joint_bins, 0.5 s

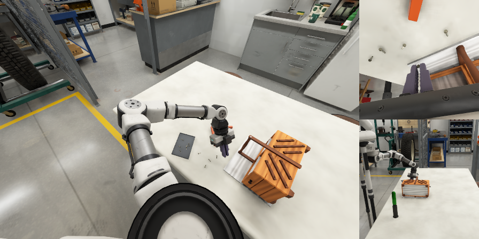R joints -38 87 108 108 64 68 -94, 583 -190 54, -45 -30 -84, 55 -83 0, 6. Torso joints 652. Base. Head 5 49. Camera 248 7 680, 65 6 -76, 9 -100 0

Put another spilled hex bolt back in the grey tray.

69 139 128 141 121 118 116 14 127 128 128 128 128 128
